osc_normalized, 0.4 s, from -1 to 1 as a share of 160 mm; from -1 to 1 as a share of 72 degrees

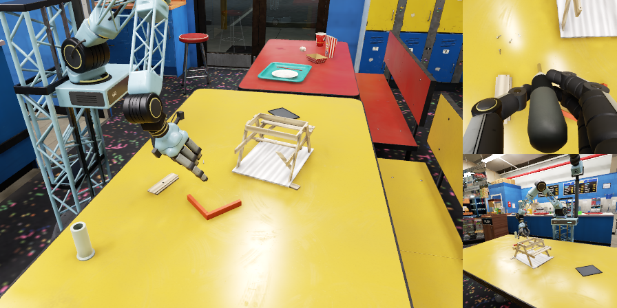R 525 -331 120, 25 45 -86, 90 -44 3, 23, tips 0 -22 175, 30 19 177, 0 25 178, -30 95 176. Base. Camera 826 -1326 729, -12 86 -49, 99 14 -1

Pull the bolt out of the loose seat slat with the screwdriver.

[-0.001, -0.009, -0.006, 0.000, 0.000, 0.000, 0.89, 0.000, 0.000, 0.000, 0.000, 0.000, 0.000, 0.000, 0.000, 0.000, 0.000, 0.000, 0.000, 0.000, 0.000, 0.000]
